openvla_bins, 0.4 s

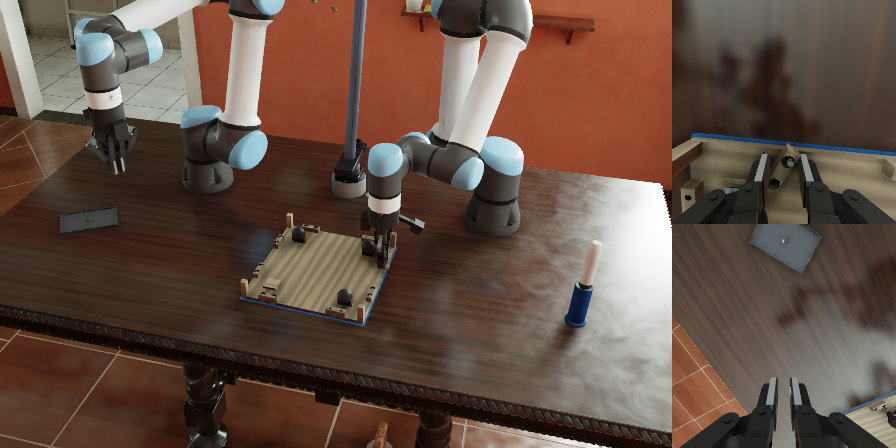R -512 -143 1631, -1 83 56, 70 -39 60, 11. L 116 79 1730, 2 82 57, -21 56 -80, 27. Camera 1075, 1 -83 -56

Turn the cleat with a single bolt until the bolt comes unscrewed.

128 128 128 128 128 128 33 127 129 128 127 105 111 50
